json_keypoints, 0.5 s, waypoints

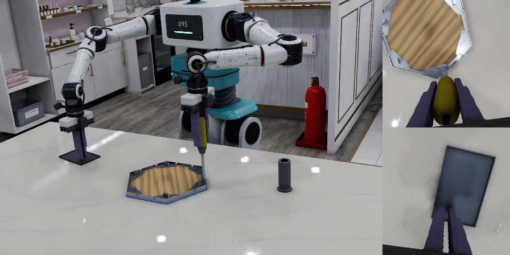R 577 -175 28, 0 0 -100, -99 -13 0, 8. L 437 342 159, 0 0 -100, -98 -18 0, 34. Base. Camera 1464 1359 721, -66 -68 -34, -70 71 -7
{"right": {"points": [576.9, -174.7, 148.1, 590.8, -173.0, 28.1, 563.1, -176.7, 28.1]}, "left": {"points": [436.9, 341.9, 278.7, 410.5, 337.4, 158.7, 463.4, 347.2, 158.7]}, "base": [0.0, 0.0, 0.000]}

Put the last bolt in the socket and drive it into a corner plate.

{"right": {"points": [581.6, -174.8, 148.9, 595.7, -178.7, 28.9, 567.6, -171.3, 28.9]}, "left": {"points": [436.8, 341.7, 280.0, 415.3, 338.0, 159.9, 458.5, 346.0, 160.0]}, "base": [0.1, 0.0, 0.000]}
